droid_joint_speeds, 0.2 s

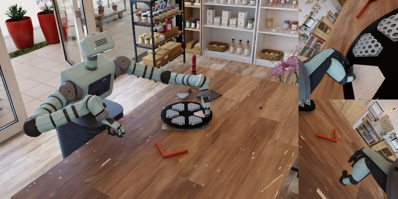R joints 56 85 -23 130 97 -91 77, 504 -260 147, 0 0 -100, 98 18 0, 18, tips 14 18 91, 14 60 92, 5 36 62. L joints 69 48 -24 61 98 -86 -5, 701 287 37, -2 3 -100, -74 67 4, 7, tips 15 -26 90, 15 -53 92, 5 -37 62. Torso joints 124. Base. Camera 1402 -1101 1007, -55 68 -48, 80 59 -7

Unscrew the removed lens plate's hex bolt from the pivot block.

[0.00, 0.00, 0.00, 0.00, 0.00, 0.00, 0.00, 0.77, 0.000, 0.000, 0.000, 0.000, 0.000, 0.000, 0.000, 0.000, 0.000, -0.01, 0.01, 0.01, 0.01, 0.01, -0.01, 0.00, 0.99, 0.000, -0.005, 0.000, 0.000, 0.005, 0.000, 0.000, 0.000, 0.000, 0.000, 0.000, 0.000, 0.00]
